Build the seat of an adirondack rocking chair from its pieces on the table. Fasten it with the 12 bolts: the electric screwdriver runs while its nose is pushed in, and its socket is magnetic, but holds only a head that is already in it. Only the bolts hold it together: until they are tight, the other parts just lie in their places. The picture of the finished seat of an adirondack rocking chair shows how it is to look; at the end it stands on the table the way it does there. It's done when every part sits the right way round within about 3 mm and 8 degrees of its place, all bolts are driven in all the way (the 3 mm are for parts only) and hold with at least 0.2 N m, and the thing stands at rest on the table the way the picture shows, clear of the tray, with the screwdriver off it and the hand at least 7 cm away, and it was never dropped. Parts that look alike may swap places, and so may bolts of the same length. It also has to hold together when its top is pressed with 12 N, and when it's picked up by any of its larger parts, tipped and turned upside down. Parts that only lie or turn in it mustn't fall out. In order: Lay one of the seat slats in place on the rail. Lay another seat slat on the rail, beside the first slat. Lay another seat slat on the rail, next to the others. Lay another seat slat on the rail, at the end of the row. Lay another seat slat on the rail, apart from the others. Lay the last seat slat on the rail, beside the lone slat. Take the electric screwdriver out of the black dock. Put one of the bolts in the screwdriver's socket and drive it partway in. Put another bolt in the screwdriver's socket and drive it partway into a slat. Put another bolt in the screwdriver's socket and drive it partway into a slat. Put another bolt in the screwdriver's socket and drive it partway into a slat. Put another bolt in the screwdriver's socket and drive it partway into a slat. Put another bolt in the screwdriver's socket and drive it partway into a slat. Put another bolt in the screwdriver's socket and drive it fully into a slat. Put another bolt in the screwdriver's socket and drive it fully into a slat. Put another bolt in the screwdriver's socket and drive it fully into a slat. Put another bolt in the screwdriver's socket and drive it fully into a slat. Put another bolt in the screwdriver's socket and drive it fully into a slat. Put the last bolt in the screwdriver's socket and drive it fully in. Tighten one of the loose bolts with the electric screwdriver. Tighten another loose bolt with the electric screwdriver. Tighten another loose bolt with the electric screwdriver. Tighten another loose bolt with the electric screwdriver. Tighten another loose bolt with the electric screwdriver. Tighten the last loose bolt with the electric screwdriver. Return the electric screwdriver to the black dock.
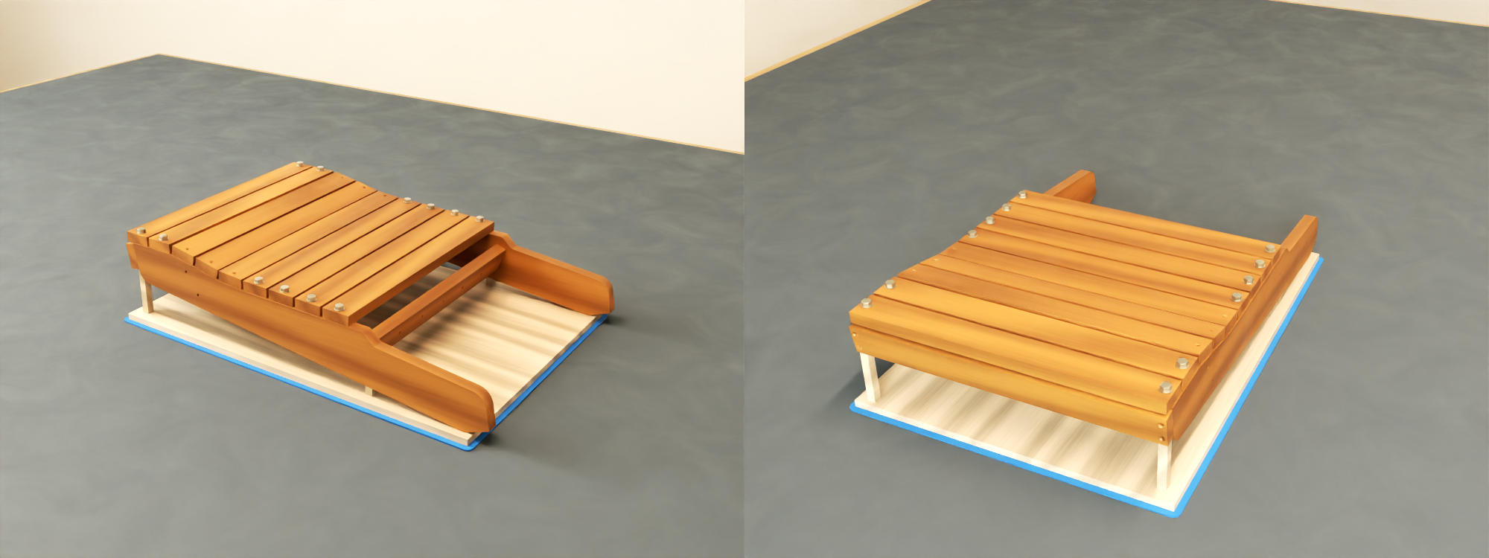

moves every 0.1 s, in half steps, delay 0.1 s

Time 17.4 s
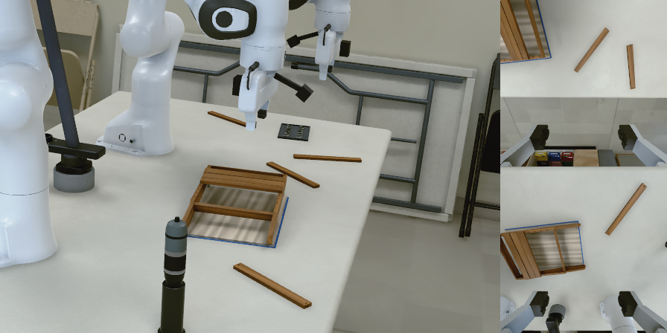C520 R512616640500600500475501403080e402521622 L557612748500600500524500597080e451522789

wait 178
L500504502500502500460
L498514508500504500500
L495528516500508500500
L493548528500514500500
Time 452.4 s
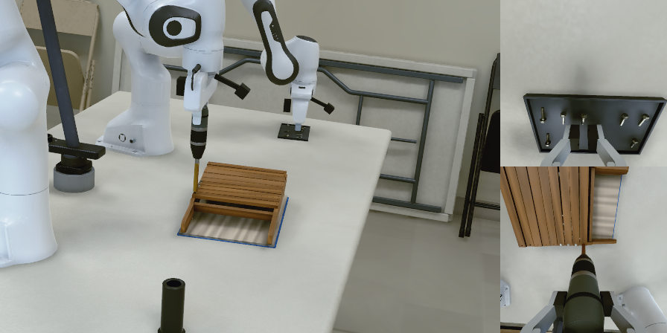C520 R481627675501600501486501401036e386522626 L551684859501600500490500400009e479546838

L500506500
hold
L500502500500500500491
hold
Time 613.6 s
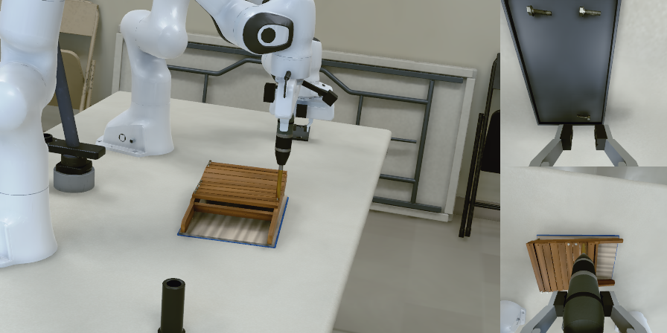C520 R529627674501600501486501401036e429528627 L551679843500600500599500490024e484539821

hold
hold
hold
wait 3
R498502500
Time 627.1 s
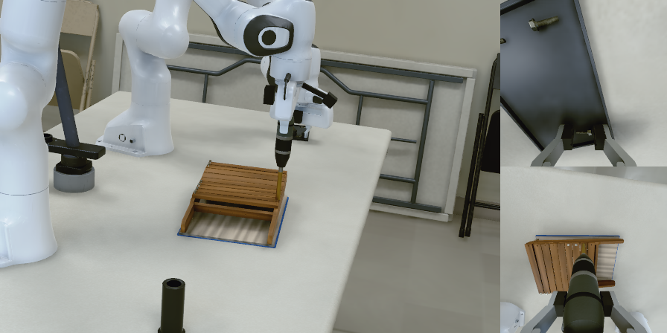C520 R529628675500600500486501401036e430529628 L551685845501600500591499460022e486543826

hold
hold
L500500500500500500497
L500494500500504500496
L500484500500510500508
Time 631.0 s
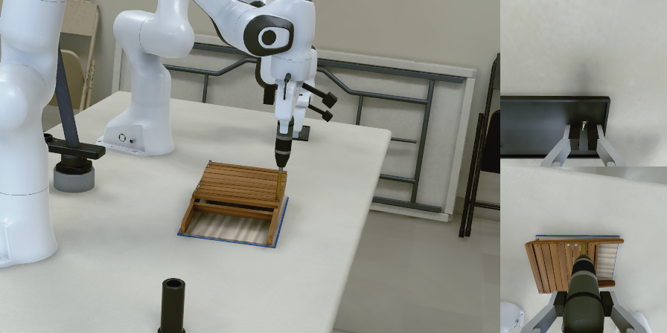C520 R529628675500600500486501401036e430529628 L549685844501600500490500401009e480545836

hold
hold
hold
hold
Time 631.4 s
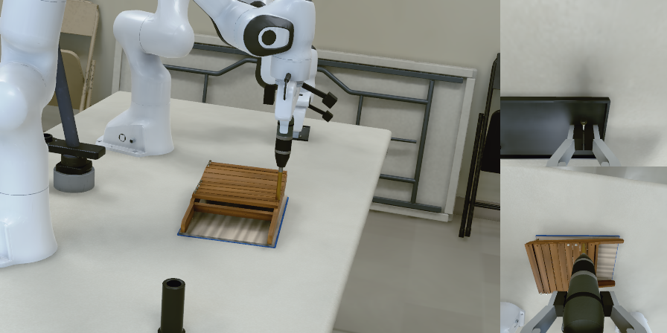C520 R529628675500600500486501401036e430529628 L549685844501600500490500401001e480545836

hold
hold
hold
hold
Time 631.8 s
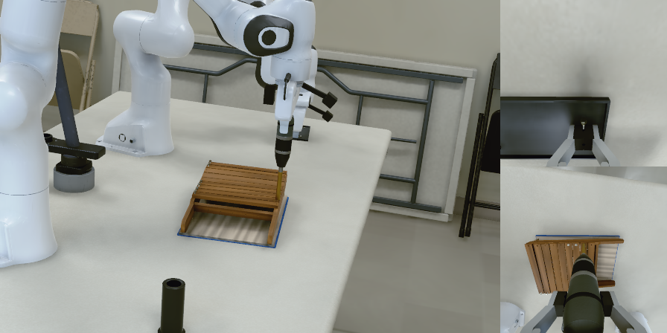C520 R529628675500600500486501401036e430529628 L549685844501600500490500401001e480545836

hold
hold
hold
hold
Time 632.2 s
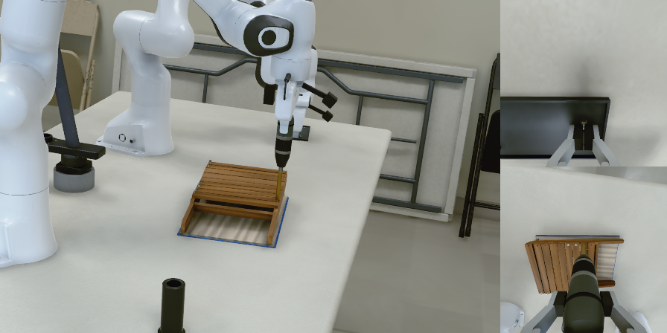C520 R529628675500600500486501401036e430529628 L549685844501600500490500401001e480545836

hold
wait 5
L500494500
L498482500
L504470492500488500500
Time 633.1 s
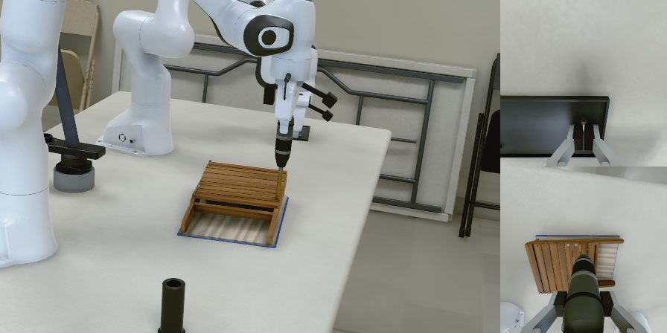C520 R529628675500600500486501401036e430529628 L549684844501600500490500401001e479544836

L511464475500468500500
L516468457500446502500
L521476443500428502500
L525484435500418502500
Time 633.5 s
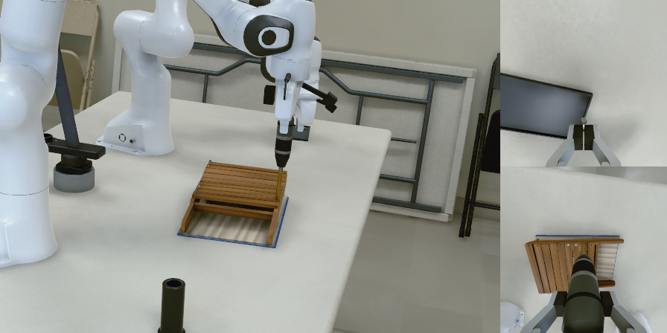C520 R529628675500600500486501401036e430529628 L551677838501600499521499402001e478540830

L527486433500416502500
L524486431500416502500
L522484429500416502500
L520484427498416504500
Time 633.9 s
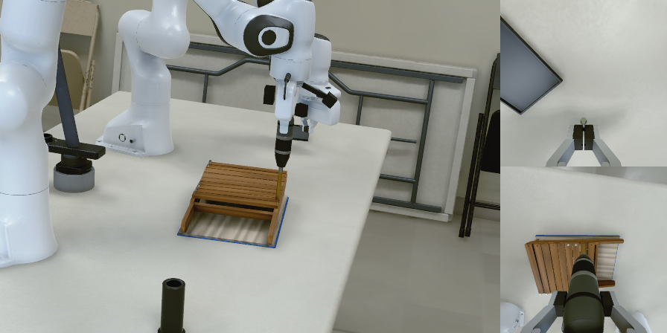C520 R529628675500600500486501401036e430529628 L557674823500600499576500435001e481537820

L514484425496416504500
L508484423496416506500
L504482420494416508500
L500482418493416512500
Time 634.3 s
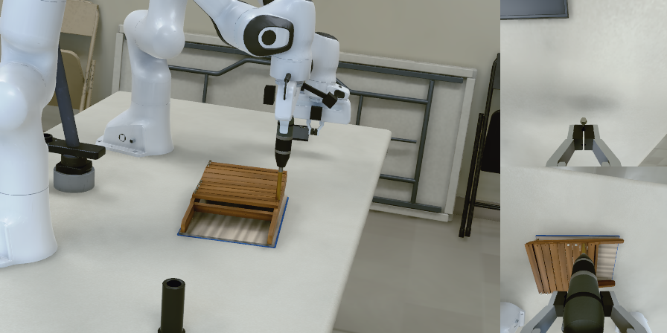C520 R529628675500600500486501401036e430529628 L559671806497600495600502495001e483535810

L494482418491416515500
L490484418491418518500
L490484420489418523500
L486486423487420527500
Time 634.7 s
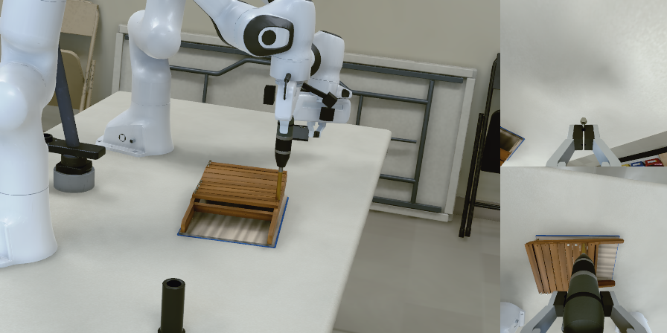C520 R529628675500600500486501401036e430529628 L558667788492598484581516556001e481533803

L478486423484422531500
R500494500 L472484425482426537500
R500484500 L470484429480428543500
R501468510 L468484430479434549500
